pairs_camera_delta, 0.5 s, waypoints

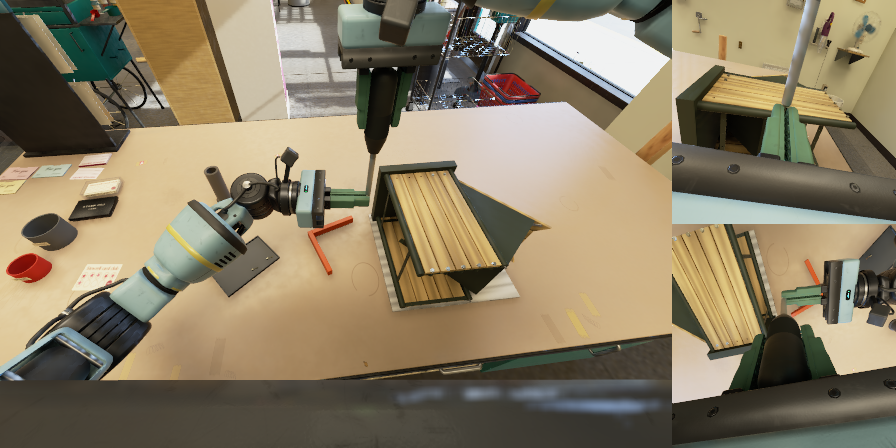R 60 -151 365, 0 61 79, -99 9 -7, 36. L 51 -48 495, 100 2 0, -1 79 -61, 3. Base. Head 0 52. Camera 575, 0 -62 -79

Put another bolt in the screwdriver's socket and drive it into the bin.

R: position x=+0 y=+2 z=+2 rotation rx=-0.6 ry=+0.0 rz=+0.1 grip=-10 | L: position x=+0 y=-1 z=-1 rotation rx=+0.1 ry=+0.3 rz=-0.2 grip=+2 | base forward=+0 left=+0 turn_left=+0.0 | head pan=-0.2 tilt=-0.2
